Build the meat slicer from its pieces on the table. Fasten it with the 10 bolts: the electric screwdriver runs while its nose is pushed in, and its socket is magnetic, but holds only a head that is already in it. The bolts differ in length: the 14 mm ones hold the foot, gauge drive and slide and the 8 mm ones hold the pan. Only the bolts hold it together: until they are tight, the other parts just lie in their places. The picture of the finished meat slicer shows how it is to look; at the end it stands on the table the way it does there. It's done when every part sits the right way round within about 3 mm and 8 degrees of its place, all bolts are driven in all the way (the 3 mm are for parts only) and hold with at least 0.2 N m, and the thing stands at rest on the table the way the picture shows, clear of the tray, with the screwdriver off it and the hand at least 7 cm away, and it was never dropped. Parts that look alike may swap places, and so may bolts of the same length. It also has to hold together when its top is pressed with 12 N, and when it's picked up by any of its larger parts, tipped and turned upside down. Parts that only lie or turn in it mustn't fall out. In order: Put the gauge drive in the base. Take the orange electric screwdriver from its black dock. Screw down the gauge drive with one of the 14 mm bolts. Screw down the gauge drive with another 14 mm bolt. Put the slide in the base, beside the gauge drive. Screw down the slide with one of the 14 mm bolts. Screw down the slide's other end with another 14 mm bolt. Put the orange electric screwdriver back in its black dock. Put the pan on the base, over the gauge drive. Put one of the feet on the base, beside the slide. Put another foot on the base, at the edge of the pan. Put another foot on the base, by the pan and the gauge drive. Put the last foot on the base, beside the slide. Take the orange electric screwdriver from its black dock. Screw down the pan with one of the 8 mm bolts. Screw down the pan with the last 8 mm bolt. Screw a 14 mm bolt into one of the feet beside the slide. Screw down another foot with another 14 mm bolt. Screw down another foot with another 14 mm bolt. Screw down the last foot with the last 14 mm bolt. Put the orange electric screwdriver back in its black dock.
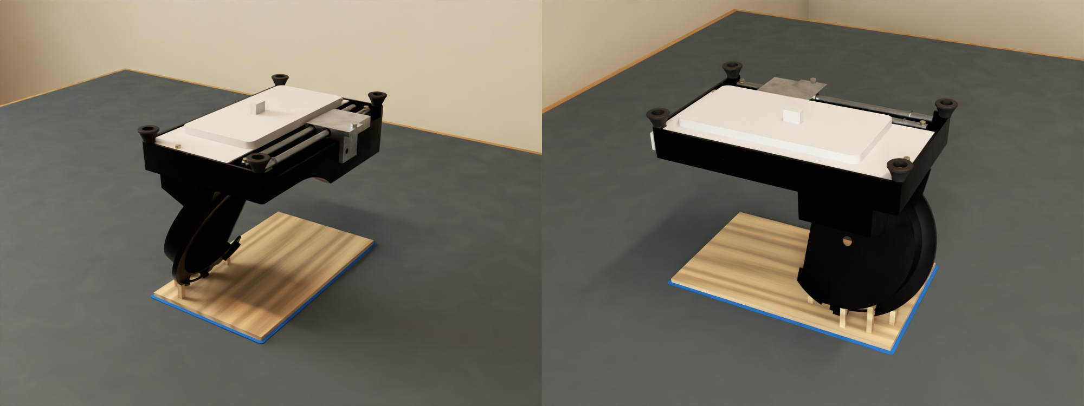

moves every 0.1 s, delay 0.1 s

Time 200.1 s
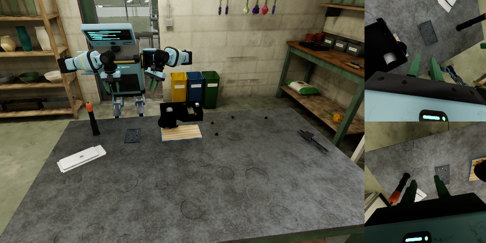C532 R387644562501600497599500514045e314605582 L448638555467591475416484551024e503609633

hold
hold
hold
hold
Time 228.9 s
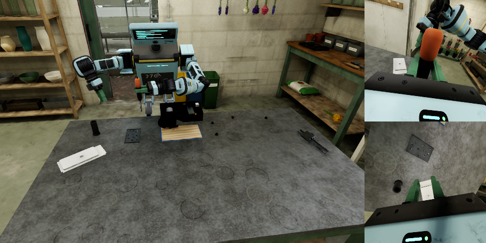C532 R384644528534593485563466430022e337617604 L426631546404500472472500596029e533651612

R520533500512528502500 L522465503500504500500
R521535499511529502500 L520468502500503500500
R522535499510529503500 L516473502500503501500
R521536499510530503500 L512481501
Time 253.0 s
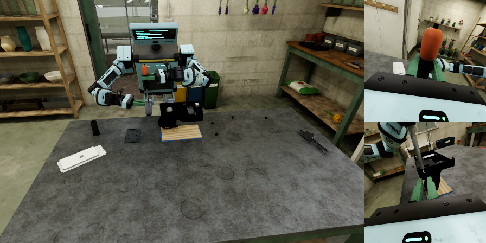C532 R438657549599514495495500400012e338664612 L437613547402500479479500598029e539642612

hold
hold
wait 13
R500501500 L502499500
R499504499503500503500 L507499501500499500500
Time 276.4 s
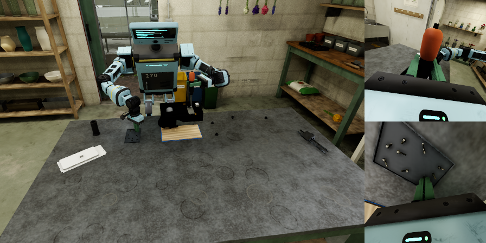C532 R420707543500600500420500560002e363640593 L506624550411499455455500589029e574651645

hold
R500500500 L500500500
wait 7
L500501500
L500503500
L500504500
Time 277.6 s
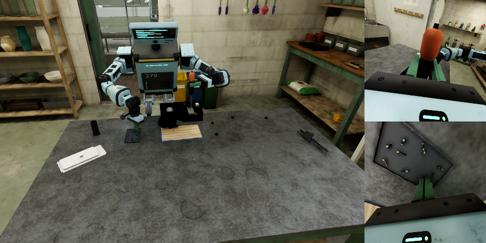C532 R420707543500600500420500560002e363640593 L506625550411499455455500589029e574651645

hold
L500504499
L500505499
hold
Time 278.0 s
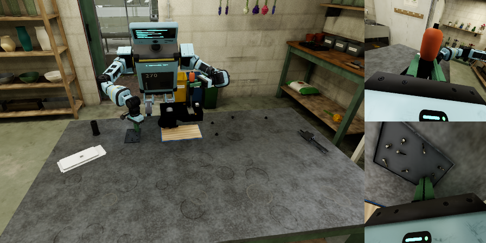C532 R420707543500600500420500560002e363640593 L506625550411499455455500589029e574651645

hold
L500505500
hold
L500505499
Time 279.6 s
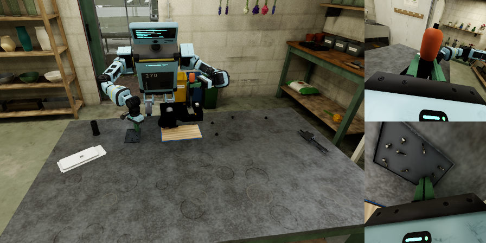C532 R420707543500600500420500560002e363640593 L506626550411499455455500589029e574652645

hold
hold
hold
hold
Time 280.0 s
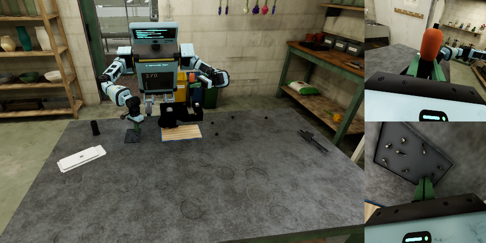C532 R420707543500600500420500560002e363640593 L506626550411499455455500589029e574652645

L499506499
hold
L500505500
hold
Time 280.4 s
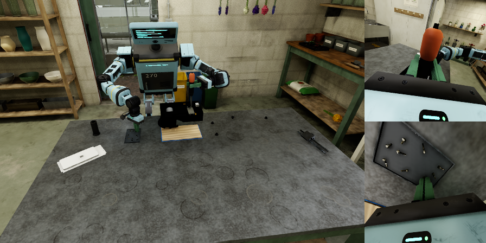C532 R420707543500600500420500560002e363640593 L506626550411499455455500589029e574652645

L500505499
hold
hold
L500505499
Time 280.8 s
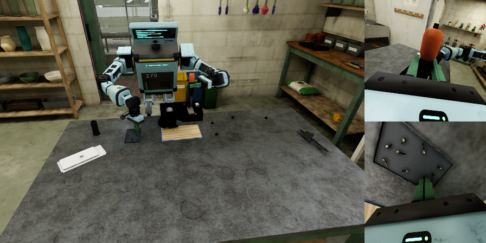C532 R420707543500600500420500560002e363640593 L506626550411499455455500589029e574652645

hold
L500506499
hold
hold
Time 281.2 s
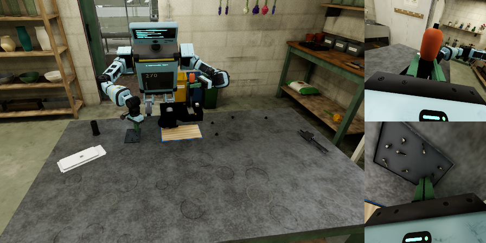C532 R420707543500600500420500560002e363640593 L506626550411499455455500589029e574652645

hold
hold
hold
hold
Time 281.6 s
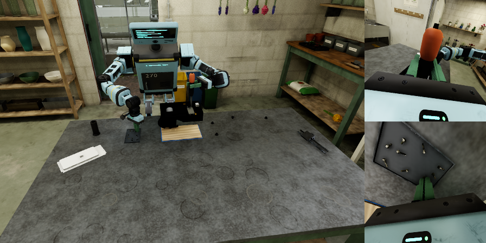C532 R420707543500600500420500560002e363640593 L506626550411499455455500589029e574652645

hold
hold
hold
hold
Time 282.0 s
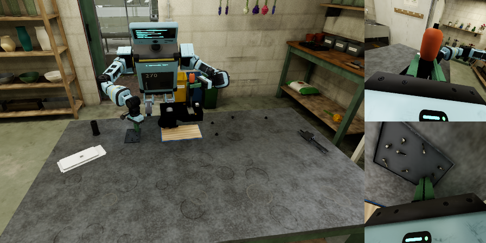C532 R420707543500600500420500560002e363640593 L506627550411499455455500589029e574652645

L499505499
hold
L500505500
hold
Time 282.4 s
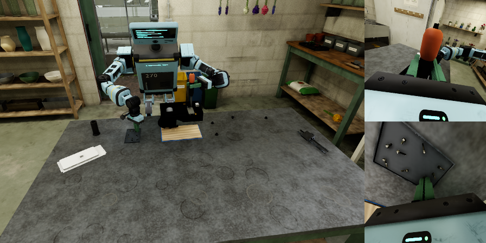C532 R420707543500600500420500560002e363640593 L506627550411499455455500589029e574652645

L500505499
hold
hold
hold
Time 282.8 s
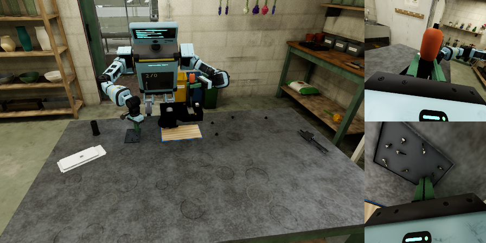C532 R420707543500600500420500560002e363640593 L506627550411499454454500589029e574652645

hold
Le475538490
hold
hold
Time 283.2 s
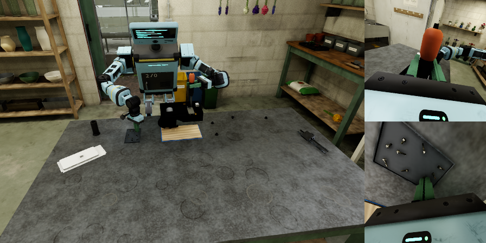C532 R420707543500600500420500560002e363640593 L505626550410500455455501590029e571656644

hold
hold
hold
L499505499
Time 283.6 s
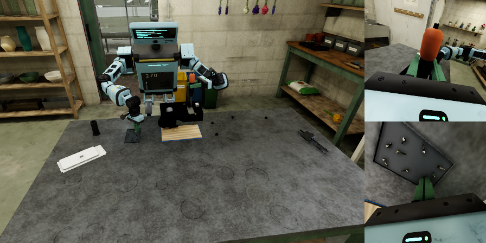C532 R420707543500600500420500560002e363640593 L506627550411499455455500589029e568662643

hold
hold
hold
hold
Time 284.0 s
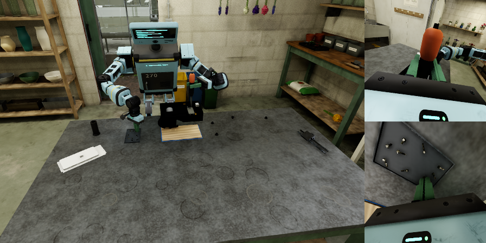C532 R420707543500600500420500560002e363640593 L506627550411499455455500589029e568662643

R500499499 L499504499
R500496499 L499503499
R501492500500498499500 L499502499
R502489501500496497500 L499501499
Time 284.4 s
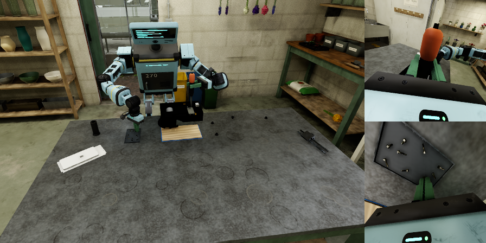C532 R420706543500600500420500560002e363639593 L506627550411499455455500589029e568661643

R503487500499492494500 L500498499
R505485500498486491500 L500496499
R508484501497480487500 L500491500
R511484502495476484500 L500484501
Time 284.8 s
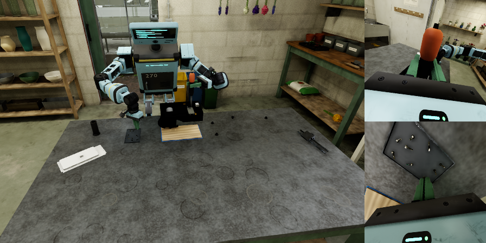C532 R422700543509600499413508549002e359638594 L506626550411500455455499589029e568661642

R511485502494475483500 L498481501
R510485502492475483500 L495481500
R510485502490475483500 L487483498500501500500
R511484502488475483500 L478487498500503500500
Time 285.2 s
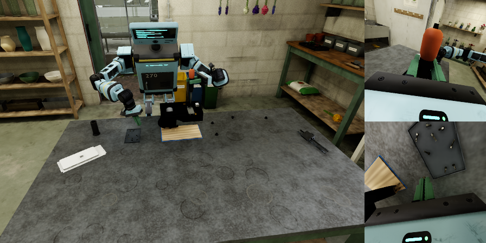C532 R427692544537593497407537507002e349641598 L504618550411500455455500589029e568656639

R511484502486477483500 L467492498500504501500
R510484503485477483500 L459495499500504501500
R509484503484478484500 L454497499500505500500
R509483503483480484500 L454496498499505500500
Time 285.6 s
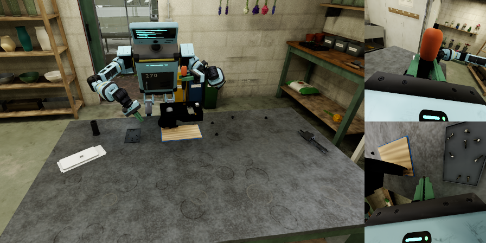C532 R432686545558582496421554470002e344644601 L491615549408499460460499592029e563656633

R510482503481481483500 L454497498500505500500
R510482503479481483500 L455497498500505500500
R509482502478483483500 L455497498500505500500
R510482502477485483500 L455498498500505500500
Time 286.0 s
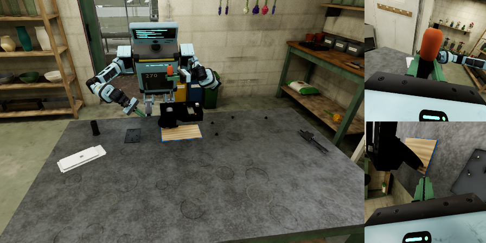C532 R436678546577564495450556434002e341650605 L471614548406499467467500594029e553655624

R510482502476486483500 L455499498500505500500
R510482503475487484500 L456499497500504500500
R509482503475490484500 L459499497500504500500
R508481503475492484500 L464499499500504500500
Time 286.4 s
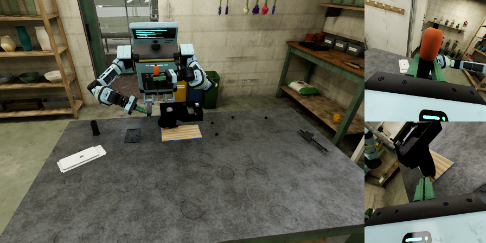C532 R441669547593537494481531407002e341661610 L448613547403499475475500597029e538652615

R507482503478493486500 L473500500500503500500
R506483502482495489500 L483499499
R504484501488497493500 L492499499500501500500
R502486502494499497500
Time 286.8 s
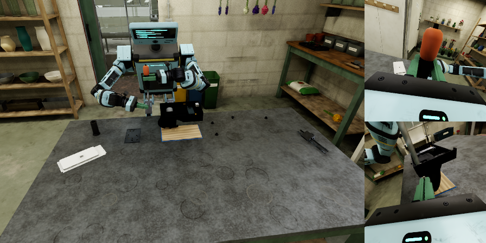C532 R443662548598519494493506400002e343667611 L438613547402500479479500598029e532651612

R500489501498499499500
R500493500
R500497500500500499500
R500499500
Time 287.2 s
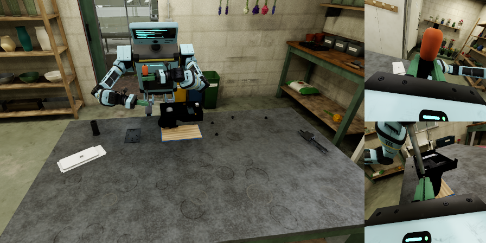C532 R444657548599516495495500400002e344667611 L438613547402500480480500598029e532651612

R500500500500500500500
hold
R500500501
hold
hold
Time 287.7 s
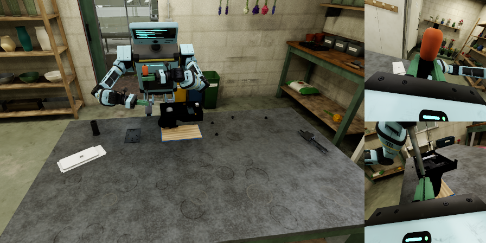C532 R444657549599515495495500400002e344667611 L438613547402500480480500598029e532651612

hold
hold
hold
R500500500
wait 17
R500499500
R500497500
R500496499
R499496500
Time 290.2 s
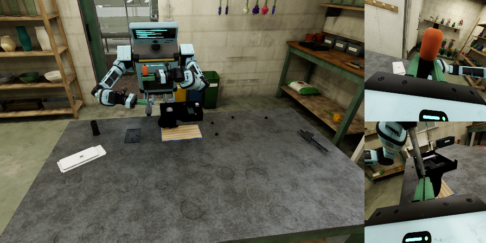C532 R444656548599515495495500400002e344667611 L438613547402500480480500598029e532651612

R500496500501500500500
R500496500
hold
hold
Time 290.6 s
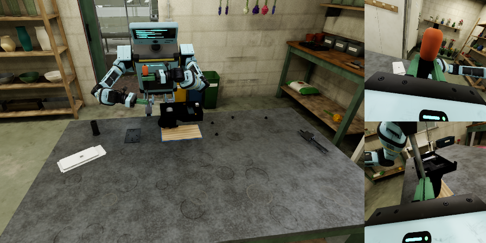C532 R443655548599515495495501400002e344666610 L438613547402500480480500598029e532651612

R500499500
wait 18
R500498500
R500496500e498495498
R500495500
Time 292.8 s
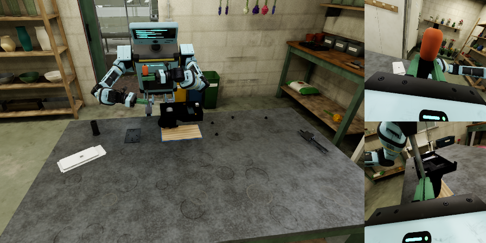C532 R443654548599515495495501400002e344666610 L438613547402500480480500598029e532651612

R500495500
hold
hold
hold
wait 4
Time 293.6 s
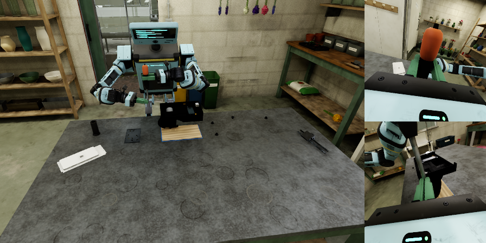C532 R443653548599516495495501400002e343664610 L438612547402499480480500598029e532651612

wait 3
R500497501
hold
R500497500
hold
hold
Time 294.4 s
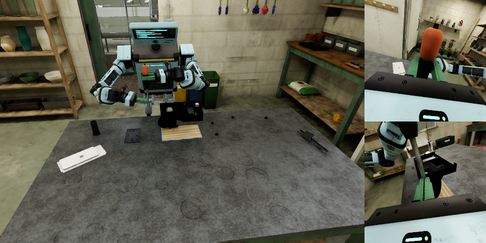C532 R443653548599516495494501400001e343664610 L438612547402499479479500598029e532651612

hold
hold
hold
hold
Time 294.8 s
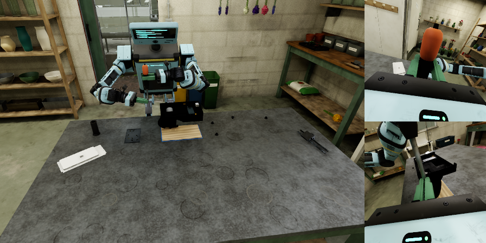C532 R443653548599516495494501400002e343664610 L438612547402499479479500598029e532651612

hold
hold
hold
R500499500
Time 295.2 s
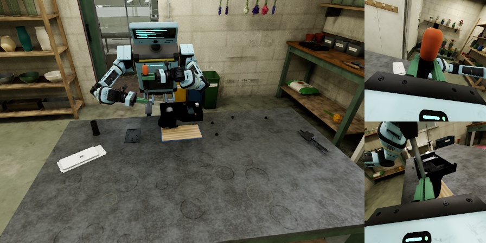C532 R443653548599516495494501400002e343664610 L438612547402499479479500598029e532651612

R500501501
R500503501500500500514
R500503500500500500511
R500502500
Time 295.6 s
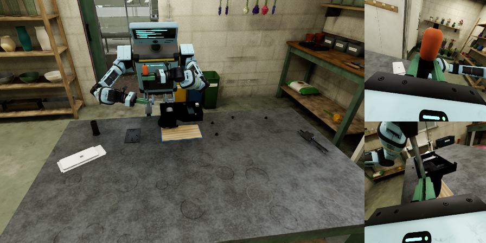C532 R443654548599516495494501400012e343664610 L438613547402500479479500598029e532651612

R500503500 L500500500500500500500
R499505500
R496505500
R493506501
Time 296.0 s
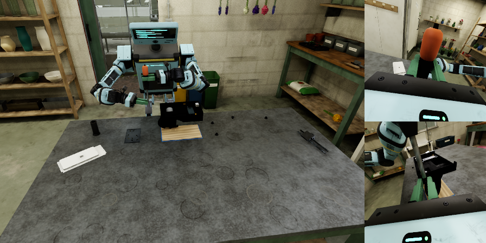C532 R443655548599516495495501400012e343665610 L438613547402500480480500598029e532651612

R491506501
R490505501
R490504501
R493503500
